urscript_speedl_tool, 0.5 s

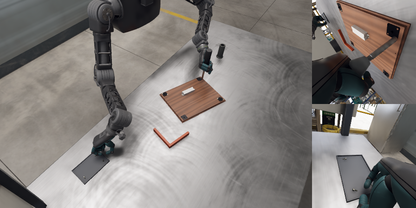R -243 940 482, 4 97 -25, -99 0 -16, 7, tips 17 32 106, 18 63 107, 6 43 74, -10 40 66. L 338 840 961, 74 25 -63, 67 -32 66, 0, tips 37 -65 102, 20 -35 72, 6 -34 71, -9 -30 68. Base. Camera 962, 0 76 65, 100 0 0

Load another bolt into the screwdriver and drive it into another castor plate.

speedl(in_tool([0.000, 0.000, 0.000, 0.00, 0.00, 0.00]), a=5) # right
rq_move(237) # right
set_thumb([0.000, 0.000, 0.000]) # right
set_index([0.000, 0.000, 0.000]) # right
set_middle([0.000, 0.000, 0.000]) # right
set_ring([0.000, 0.000, 0.000]) # right
speedl(in_tool([0.002, 0.001, 0.001, 0.00, 0.00, 0.00]), a=5) # left
rq_move(255) # left
set_thumb([0.000, -0.001, -0.002]) # left
set_index([-0.002, 0.000, -0.001]) # left
set_middle([0.000, 0.000, 0.000]) # left
set_ring([0.000, 0.000, 0.000]) # left
set_base([0.000, 0.000, 0.000])
